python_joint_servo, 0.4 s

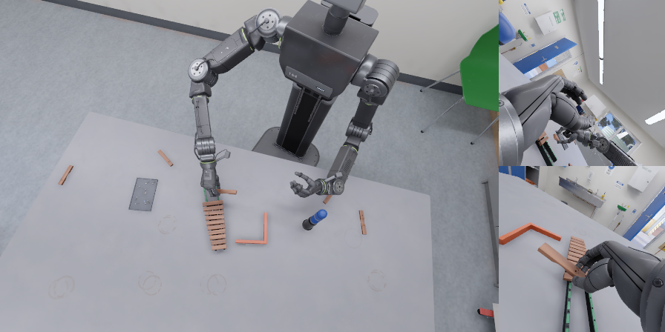R joints 51 38 -75 80 61 -27 25, 591 -104 91, 2 34 -94, 92 37 15, 12, tips 13 29 104, 19 54 105, 5 54 105, -9 36 47, -18 35 43. L joints -11 10 5 99 135 -55 -19, 434 147 246, 5 -92 38, -96 -15 -23, 32, tips 13 -17 105, 20 -61 105, 5 -61 106, -9 -34 55, -18 -33 50. Torso joints 783. Base. Camera 837 147 1137, -36 -18 -92, -54 84 5
right.servo_j([0.891, 0.658, -1.301, 1.395, 1.057, -0.470, 0.434])
right.gripper.move(0.012)
right.move_thumb(0.013, 0.029, 0.104)
right.move_index(0.019, 0.054, 0.105)
right.move_middle(0.005, 0.054, 0.105)
right.move_ring(-0.009, 0.036, 0.047)
right.move_little(-0.018, 0.035, 0.043)
left.servo_j([-0.185, 0.181, 0.085, 1.721, 2.348, -0.962, -0.338])
left.gripper.move(0.032)
left.move_thumb(0.013, -0.017, 0.105)
left.move_index(0.020, -0.061, 0.105)
left.move_middle(0.005, -0.061, 0.106)
left.move_ring(-0.009, -0.034, 0.055)
left.move_little(-0.018, -0.033, 0.050)
torso.move(0.783)
base.move(0.000, 0.000, 0.000)

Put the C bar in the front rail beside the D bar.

right.servo_j([0.971, 0.552, -1.379, 1.110, 1.008, -0.525, 0.255])
right.gripper.move(0.000)
right.move_thumb(0.014, 0.040, 0.100)
right.move_index(0.019, 0.048, 0.104)
right.move_middle(0.005, 0.048, 0.103)
right.move_little(-0.018, 0.034, 0.043)
left.move_thumb(0.013, -0.016, 0.105)
left.move_index(0.020, -0.062, 0.105)
left.move_middle(0.005, -0.062, 0.106)
